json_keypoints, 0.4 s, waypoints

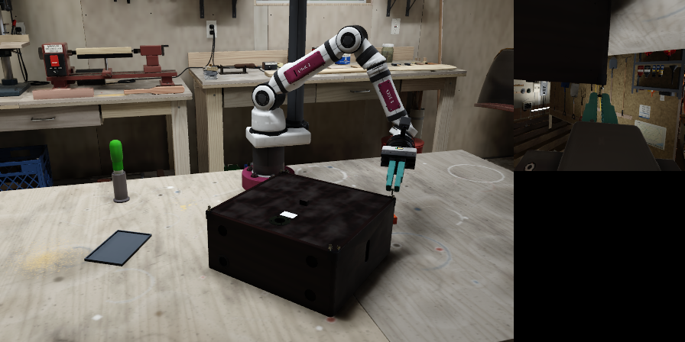R 468 160 162, 78 -55 -28, 58 81 2, 6. Camera 1333 -389 553, -91 24 -34, 26 97 0
{"arm": {"points": [374.1, 226.3, 196.0, 460.7, 149.4, 162.1, 475.8, 170.5, 162.7]}}

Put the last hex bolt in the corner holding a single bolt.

{"arm": {"points": [372.1, 226.1, 193.1, 460.5, 151.6, 159.3, 472.1, 167.8, 159.7]}}
